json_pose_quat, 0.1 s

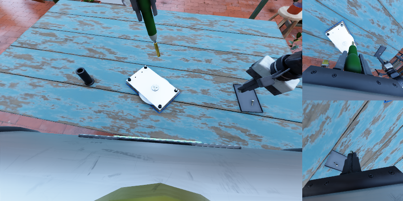R 357 -334 871, 15 9 -98, 67 72 17, 3. L 460 42 1064, -5 -29 -96, 14 -95 28, 34. Base. Head 4 64. Camera 102 4 1237, 44 3 -90, 7 -100 0
{"right": {"position": [0.357, -0.334, 0.871], "rotation": [0.053, 0.367, 0.926, 0.070], "gripper": 0.003}, "left": {"position": [0.460, 0.042, 1.064], "rotation": [0.144, 0.987, 0.065, -0.037], "gripper": 0.034}, "base": [0.000, 0.000, 0.000], "head": [0.070, 1.118]}

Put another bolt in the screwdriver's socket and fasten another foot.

{"right": {"position": [0.369, -0.286, 0.895], "rotation": [0.010, 0.454, 0.879, 0.145], "gripper": 0.000}, "left": {"position": [0.439, 0.034, 1.077], "rotation": [0.170, 0.985, 0.012, -0.038], "gripper": 0.000}}
